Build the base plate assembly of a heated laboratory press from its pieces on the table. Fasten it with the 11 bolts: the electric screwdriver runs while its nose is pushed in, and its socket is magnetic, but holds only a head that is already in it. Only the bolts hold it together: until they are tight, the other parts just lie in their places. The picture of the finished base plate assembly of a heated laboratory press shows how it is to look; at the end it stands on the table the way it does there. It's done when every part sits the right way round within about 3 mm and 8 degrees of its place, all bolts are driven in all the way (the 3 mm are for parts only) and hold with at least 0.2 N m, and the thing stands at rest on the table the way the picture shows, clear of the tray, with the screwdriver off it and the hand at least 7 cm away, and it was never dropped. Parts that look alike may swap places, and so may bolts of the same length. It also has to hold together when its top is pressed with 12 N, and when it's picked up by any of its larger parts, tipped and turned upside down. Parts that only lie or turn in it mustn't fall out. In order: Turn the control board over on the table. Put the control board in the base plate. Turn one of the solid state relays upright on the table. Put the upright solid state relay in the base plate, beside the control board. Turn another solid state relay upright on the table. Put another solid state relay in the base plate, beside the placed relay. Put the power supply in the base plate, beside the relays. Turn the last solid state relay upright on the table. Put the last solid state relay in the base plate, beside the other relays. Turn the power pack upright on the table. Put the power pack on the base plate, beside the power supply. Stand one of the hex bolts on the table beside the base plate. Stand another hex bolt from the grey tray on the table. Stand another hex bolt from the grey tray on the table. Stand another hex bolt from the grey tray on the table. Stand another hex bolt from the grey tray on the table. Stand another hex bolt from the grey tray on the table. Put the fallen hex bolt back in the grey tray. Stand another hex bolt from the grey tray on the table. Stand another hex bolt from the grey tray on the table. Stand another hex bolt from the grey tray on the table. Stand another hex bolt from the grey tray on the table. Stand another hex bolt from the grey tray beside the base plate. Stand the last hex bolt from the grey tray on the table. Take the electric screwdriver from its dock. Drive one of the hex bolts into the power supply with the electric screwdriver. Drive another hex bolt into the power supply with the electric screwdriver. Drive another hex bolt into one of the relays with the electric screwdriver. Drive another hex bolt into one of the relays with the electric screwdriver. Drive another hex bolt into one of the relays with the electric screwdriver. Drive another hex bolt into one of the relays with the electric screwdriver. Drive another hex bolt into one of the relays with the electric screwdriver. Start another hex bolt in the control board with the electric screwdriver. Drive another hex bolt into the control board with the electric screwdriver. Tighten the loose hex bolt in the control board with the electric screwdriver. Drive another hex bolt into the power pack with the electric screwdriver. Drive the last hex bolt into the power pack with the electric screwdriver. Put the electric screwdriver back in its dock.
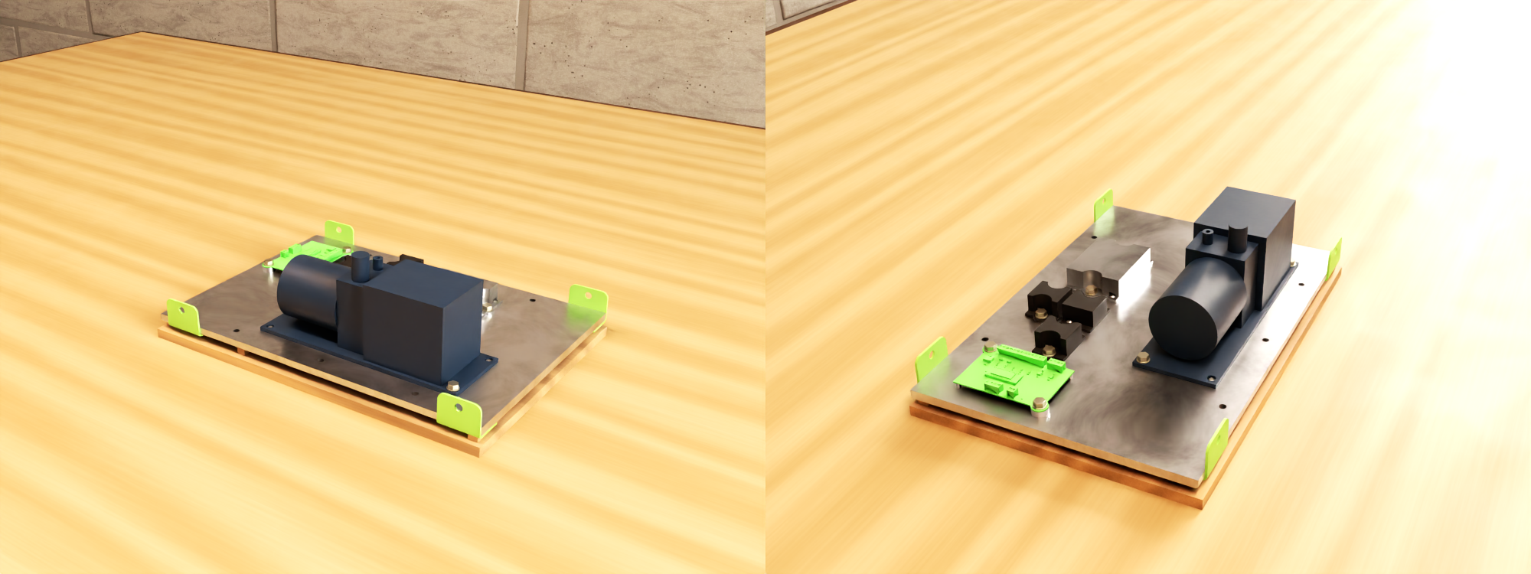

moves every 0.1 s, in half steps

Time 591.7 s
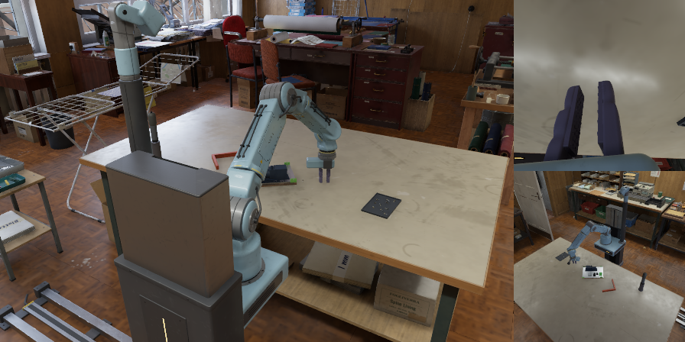C527 R566691601502600493600498493016e516593559

R557502452530480500500
R556500454528480501500
R558500454529480503500e580480416
R555500453529480504500
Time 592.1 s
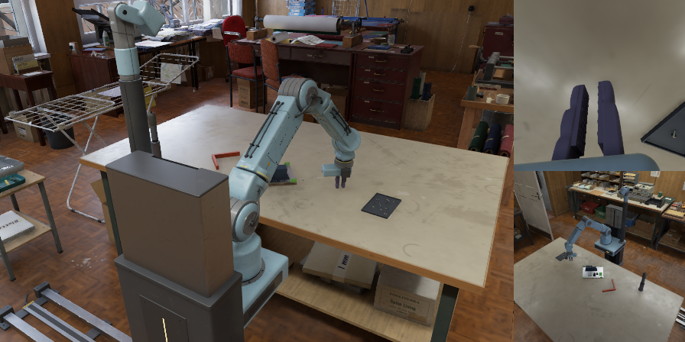C527 R578691591501599515600498508011e531587543

R556498450530480506500
R555500453530480506500
R555502451531480508500
R553500451529480509500
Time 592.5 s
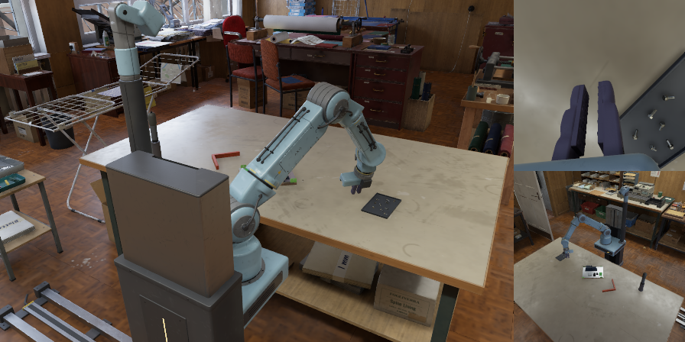C527 R590691580492593537597499523011e549588522

R553498453529480509500
R555500453529480511500
R555500451528480513500
R553500453528480513500
